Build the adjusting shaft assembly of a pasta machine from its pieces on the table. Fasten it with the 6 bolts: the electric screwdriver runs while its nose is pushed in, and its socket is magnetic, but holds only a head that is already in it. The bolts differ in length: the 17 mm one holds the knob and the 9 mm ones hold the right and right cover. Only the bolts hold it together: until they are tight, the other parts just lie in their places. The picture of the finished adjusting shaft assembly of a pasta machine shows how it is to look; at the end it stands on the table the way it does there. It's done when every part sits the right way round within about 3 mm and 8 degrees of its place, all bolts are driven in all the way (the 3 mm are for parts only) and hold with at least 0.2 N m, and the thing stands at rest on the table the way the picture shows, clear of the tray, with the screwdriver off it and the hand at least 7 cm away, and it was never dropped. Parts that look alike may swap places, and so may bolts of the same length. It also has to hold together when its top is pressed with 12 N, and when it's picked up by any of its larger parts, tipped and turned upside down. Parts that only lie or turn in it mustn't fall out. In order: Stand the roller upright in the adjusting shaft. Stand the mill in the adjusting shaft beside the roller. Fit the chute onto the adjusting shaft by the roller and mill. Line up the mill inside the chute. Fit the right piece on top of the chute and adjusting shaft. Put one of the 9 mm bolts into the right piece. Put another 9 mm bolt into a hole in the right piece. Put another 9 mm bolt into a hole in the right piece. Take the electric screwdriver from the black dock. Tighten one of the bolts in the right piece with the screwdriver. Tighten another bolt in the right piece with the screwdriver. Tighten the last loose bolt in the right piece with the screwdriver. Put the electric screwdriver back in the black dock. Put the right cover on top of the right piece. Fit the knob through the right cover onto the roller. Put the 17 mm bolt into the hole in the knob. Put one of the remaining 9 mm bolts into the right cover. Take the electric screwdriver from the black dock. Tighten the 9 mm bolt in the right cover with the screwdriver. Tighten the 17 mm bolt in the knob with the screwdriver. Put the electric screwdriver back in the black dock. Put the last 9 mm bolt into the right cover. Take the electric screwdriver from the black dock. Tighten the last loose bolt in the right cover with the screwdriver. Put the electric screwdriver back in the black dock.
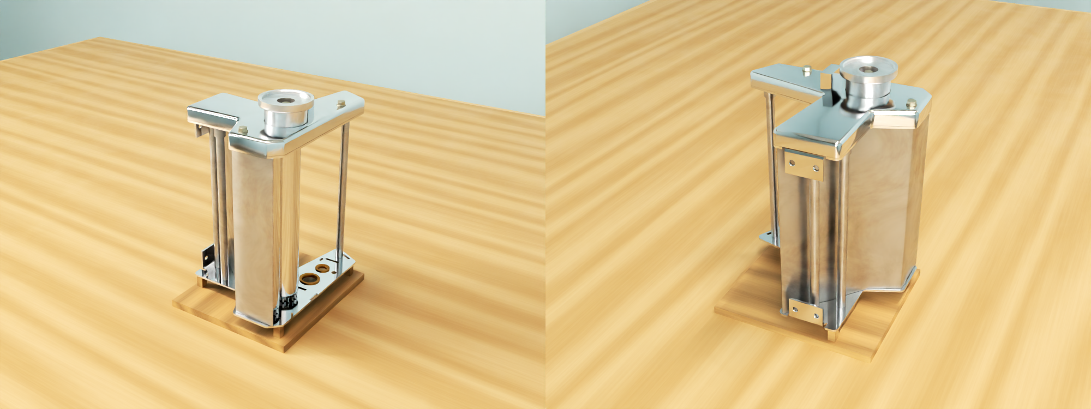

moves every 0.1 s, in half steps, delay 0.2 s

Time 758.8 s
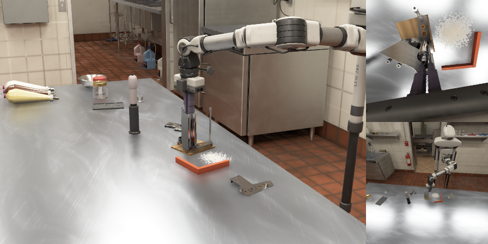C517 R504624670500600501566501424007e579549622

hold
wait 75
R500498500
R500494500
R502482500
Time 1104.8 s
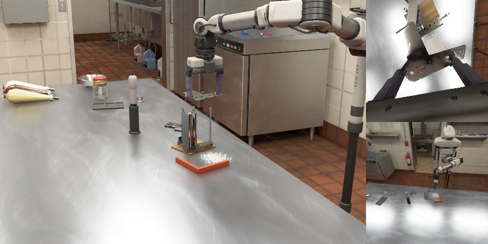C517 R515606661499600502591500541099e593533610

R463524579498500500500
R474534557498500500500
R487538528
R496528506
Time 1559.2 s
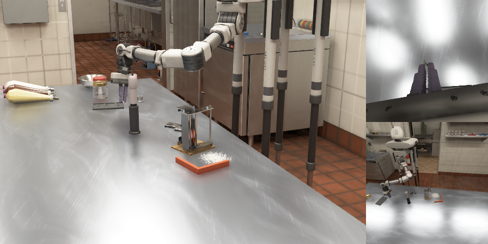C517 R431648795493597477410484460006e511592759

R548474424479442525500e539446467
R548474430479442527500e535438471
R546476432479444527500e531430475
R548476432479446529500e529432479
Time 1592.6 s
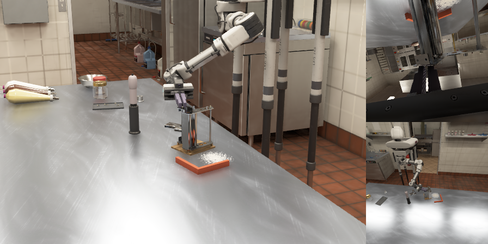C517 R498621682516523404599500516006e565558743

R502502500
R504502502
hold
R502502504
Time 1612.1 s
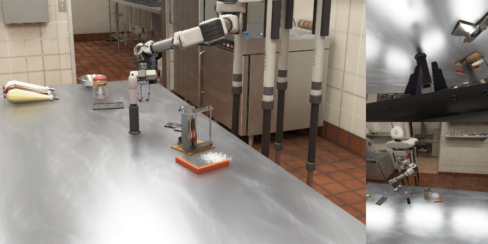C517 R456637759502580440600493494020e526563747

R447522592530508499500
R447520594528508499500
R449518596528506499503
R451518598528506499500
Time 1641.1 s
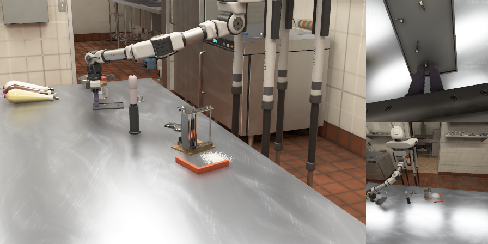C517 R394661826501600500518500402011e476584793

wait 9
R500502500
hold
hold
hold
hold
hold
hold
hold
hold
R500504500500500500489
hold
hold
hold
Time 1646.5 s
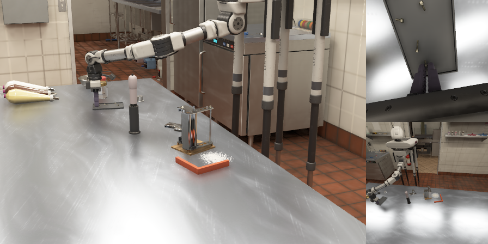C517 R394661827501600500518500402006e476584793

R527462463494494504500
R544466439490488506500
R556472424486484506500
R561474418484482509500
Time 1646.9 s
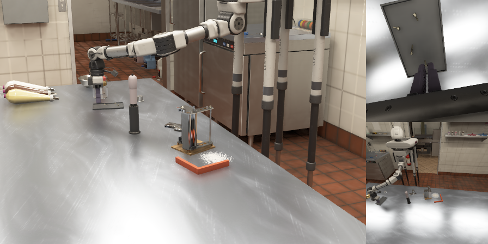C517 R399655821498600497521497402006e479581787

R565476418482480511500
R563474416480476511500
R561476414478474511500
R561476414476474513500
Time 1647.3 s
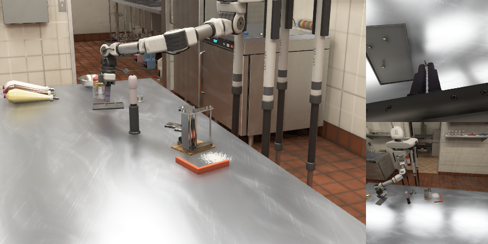C517 R412650804492598484535488407006e491575769

R563474416474474513500
R565474420474472515500e557476460
R565474420472472515500
R565472418472470515500
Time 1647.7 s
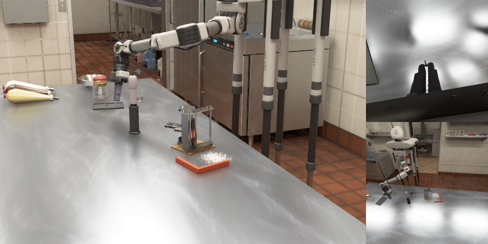C517 R426644785487593465554477419006e504568758

R565468416472468515500
R565470414472468515500
R567472414470470515500
R567472416471470517500
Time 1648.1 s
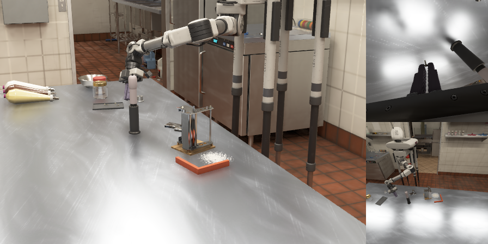C517 R440638768487582444574470439006e516563751

R567470418473468517500
R565468418473468517500e538468489
R567470416470470515500e530456493
R569472418472470515500e524446499
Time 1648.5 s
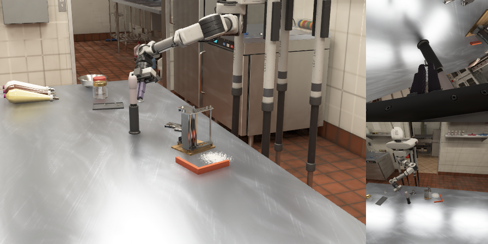C517 R455632750492567426589471464006e527558747

R569474420474470515500e526454501
R569470420474472515500
R569470420474472515500
R571472420476472515500
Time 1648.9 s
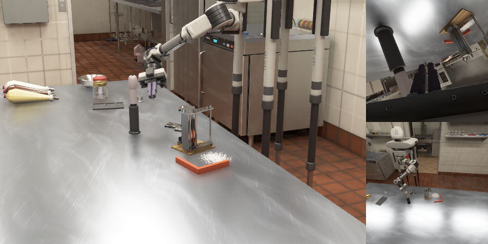C517 R469625732503550414597477490006e534548746

R569474422478476513500
R568474426478478511500
R566474426480478511500e538488499
R566474426482480511500
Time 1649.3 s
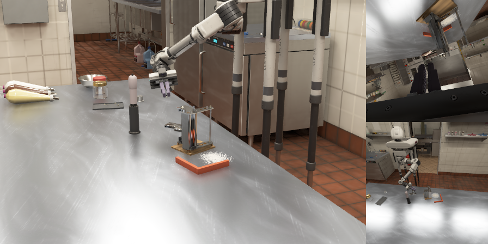C517 R485619715516536408598488512006e544546745

R562478432484484509500
R554486442488488506500
R539500457492492504500
R523508473496496502500
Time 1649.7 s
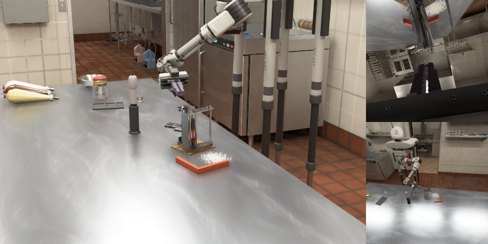C517 R498614699526526407596497527006e553544745

R510508490
hold
hold
hold
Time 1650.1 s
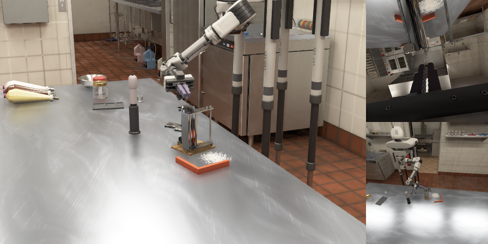C517 R503615695529524407596499529006e556545744

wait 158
R496502494
R489504484
R485506476500498502500
R483506473
R483508477
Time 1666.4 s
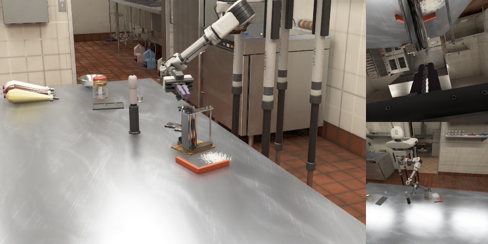C517 R502616693529524407596499529006e555545744

R487516484500500500500
R492516490
hold
R500502500
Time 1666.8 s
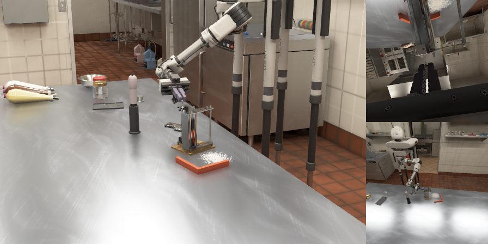C517 R498618688530524408595500530006e552548744

hold
hold
hold
hold
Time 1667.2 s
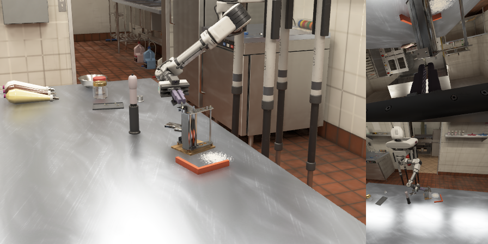C517 R498619688529524408595500530006e552549744

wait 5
R500502500
R500504498
R500506498
hold
R500504500
R498504500
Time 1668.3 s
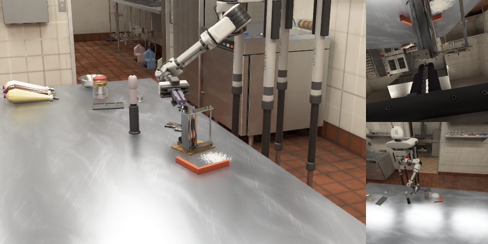C517 R498620687529524408595500530006e552550744

R498506500
R500500500
hold
hold
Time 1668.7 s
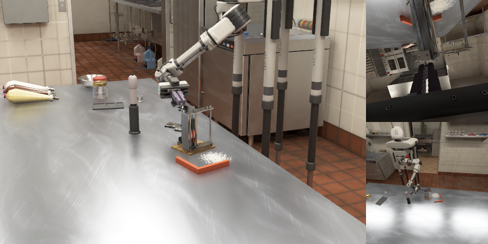C517 R498620687530523407595500531006e551550743

hold
hold
hold
hold
hold
hold
hold
R500502500
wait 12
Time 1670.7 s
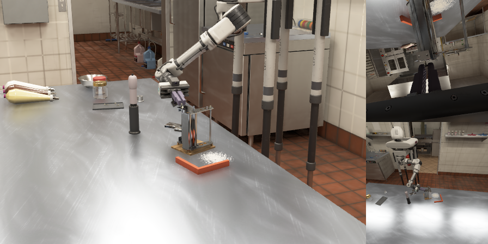C517 R498620687529524407595500530006e552550744

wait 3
R502502500
hold
hold
R502502498
hold
R502502500
hold
R500500502
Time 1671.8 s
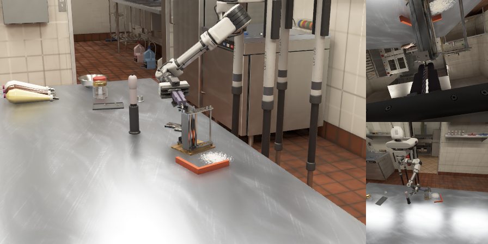C517 R498620687529524407595500530006e552550743

hold
R498502502
hold
R498502500
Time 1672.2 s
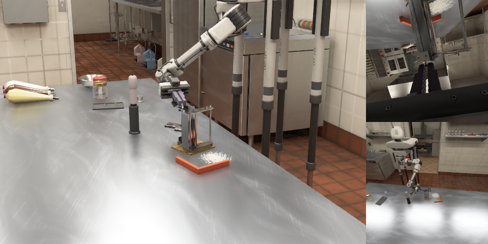C517 R498620688529524408595500530006e552550743

R498502498
R500502496
R502502498
hold
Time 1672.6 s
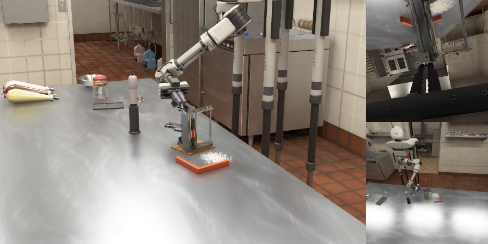C517 R498621687530524408595500530006e552551743

R504502500
R504502502
R502502502
R500502502
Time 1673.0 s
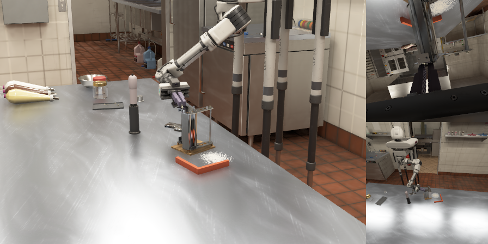C517 R498621687529524408595500530006e552551743

R498502502
R496502502
R496502500
hold
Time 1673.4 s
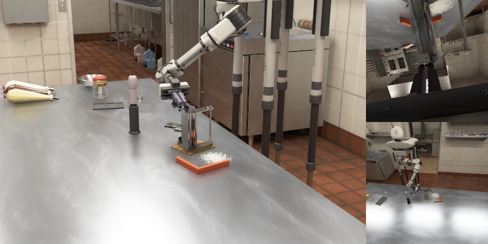C517 R498621687530524407595500530006e552551743

R500502498
hold
R500502500
hold
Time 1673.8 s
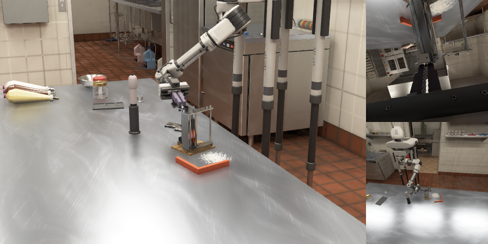C517 R498621687530524407595500530006e552551743

hold
Re544566495
hold
hold
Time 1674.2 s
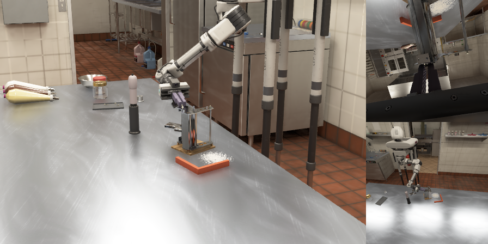C517 R498621687530524407595500530006e552551743

hold
hold
hold
hold
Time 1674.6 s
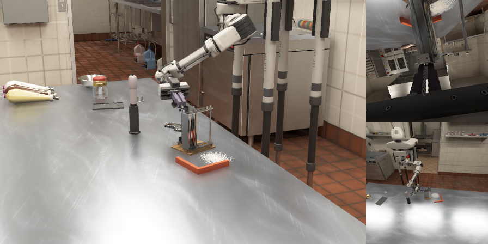C517 R498621687530524408595500531006e557559743

hold
hold
hold
hold
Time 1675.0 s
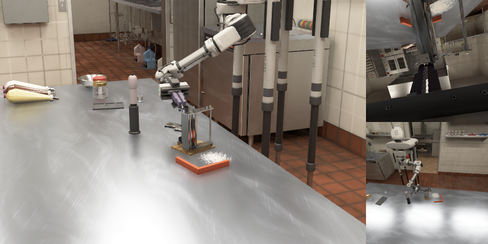C517 R498621687530524408595500531006e557559743

R500502500
hold
hold
hold
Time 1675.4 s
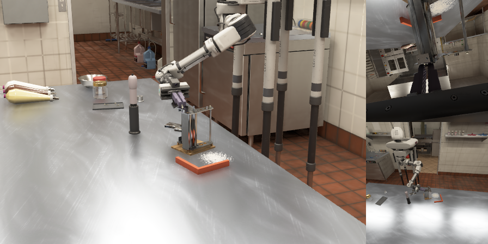C517 R498621687530524407595500530006e557559743

hold
hold
Re504510500
hold
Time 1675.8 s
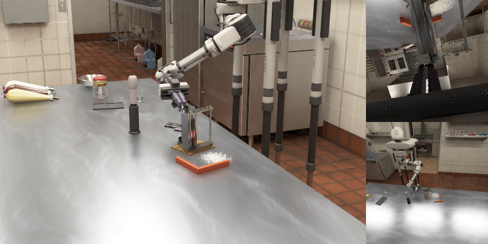C517 R498621687530524407595500530006e557559743

hold
hold
hold
hold
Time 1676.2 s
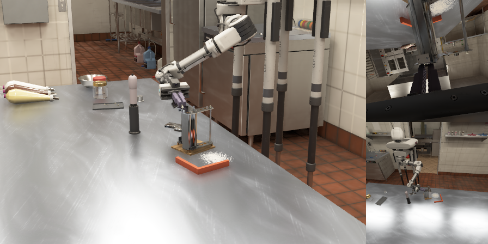C517 R498621687530524407595500530006e558560743

hold
hold
R500502500500500500515
R500502500500500500504
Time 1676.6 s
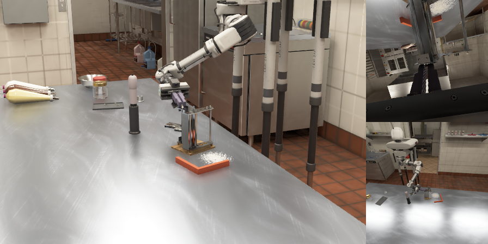C517 R498621687530524407595500530006e558560743

hold
hold
hold
hold
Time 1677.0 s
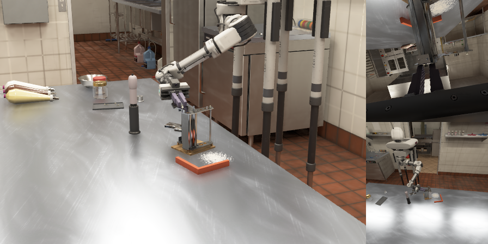C517 R498622687530524407595500530019e558561743

hold
hold
hold
hold
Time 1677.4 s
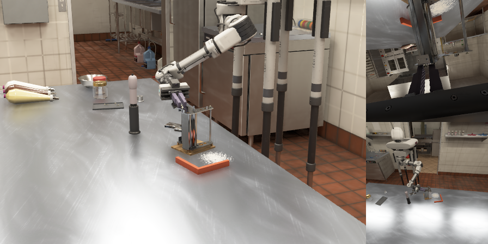C517 R498622687530524408595500530010e558560743

hold
hold
hold
hold
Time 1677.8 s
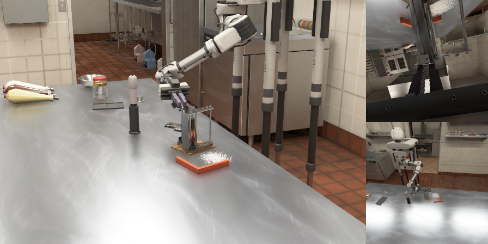C517 R498622687530524408595500530010e558560743

hold
hold
hold
hold
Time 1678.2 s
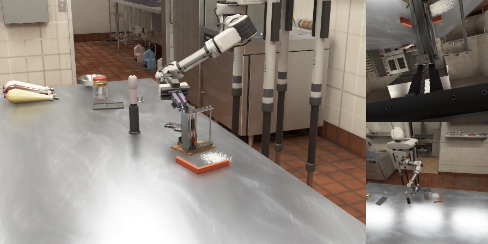C517 R498622687530524407595500530010e558560743

hold
hold
hold
hold
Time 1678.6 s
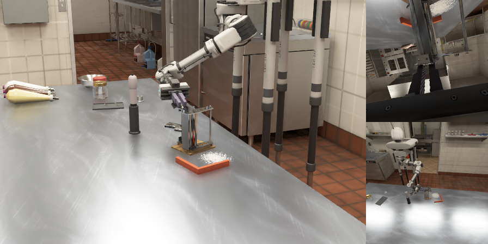C517 R498622687530524407595500530010e558560743

hold
hold
hold
hold
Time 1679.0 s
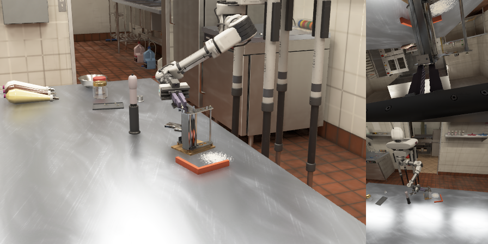C517 R498622687530524407595500530010e558560743

hold
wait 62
R498490504e496486500
R494474510502498502504e488462502
R491452518508494508500e482432507
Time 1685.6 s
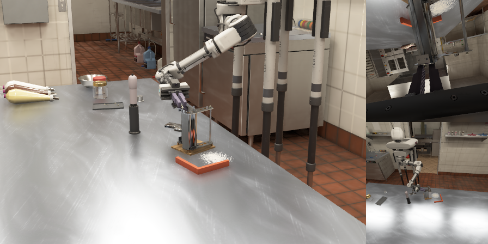C517 R498622687530524407595500530010e558560743

R485436523519486517511e492428512
R477420527529478529500
R473418531537474537518
R467420533541470541500
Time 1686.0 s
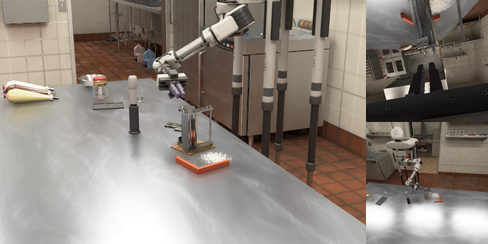C517 R496612691532532411593504535010e556549744

R459432537543468541508e494484502
R449452544543468541500e478482503
R438468552543468543507e468476505
R426484558543470543500
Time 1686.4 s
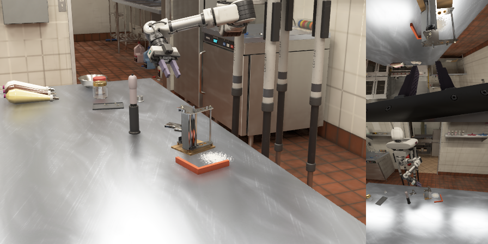C517 R489596698535565433580516557036e557543745

R418494561543470543507e462516497
R414504565543468541500
R410506569543468541504e466532495
R412512567539472539500
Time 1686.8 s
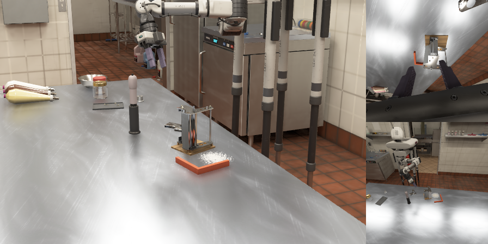C517 R474591710522591465559516579050e550542746

R418518559533478533500
R437526544525484523500
R461530527515488516500
R482524513506494508500
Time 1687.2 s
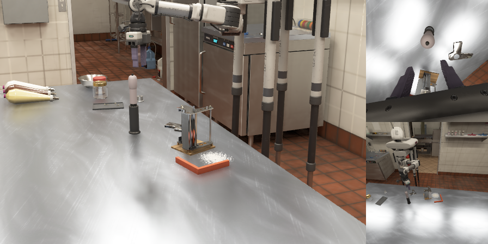C517 R455593724499600496538504592054e543550745

R494512504502498504505
hold
hold
hold
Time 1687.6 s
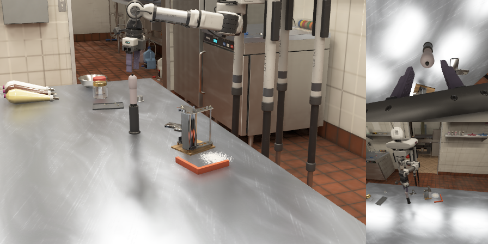C517 R449598728492600503533500595054e542555744

hold
R500500500500500500497
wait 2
R500500500500500500507
hold
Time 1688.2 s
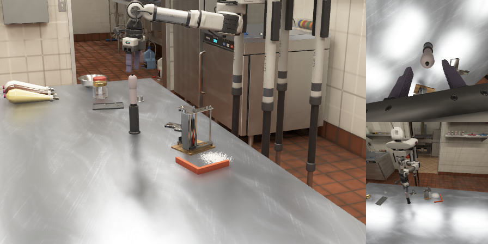C517 R449598728491600503533500595059e542555744

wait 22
R500506500
R500522500
R498538502
R496548504502500500500
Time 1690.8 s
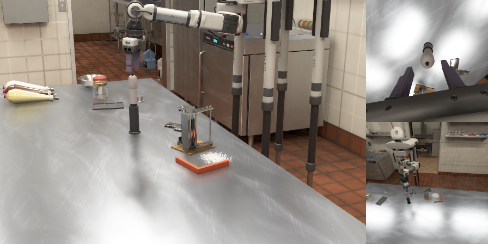C517 R449598728491600503533500595056e542555744

R496552504
R498554502
R500552500
R500544498
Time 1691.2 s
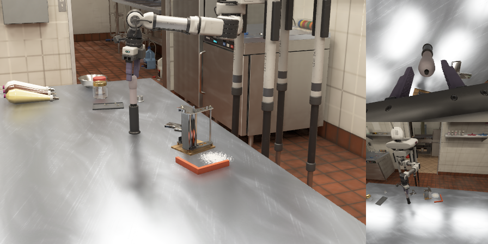C517 R449608729492600504533499595056e542560743

R500532498
R500514500
hold
hold
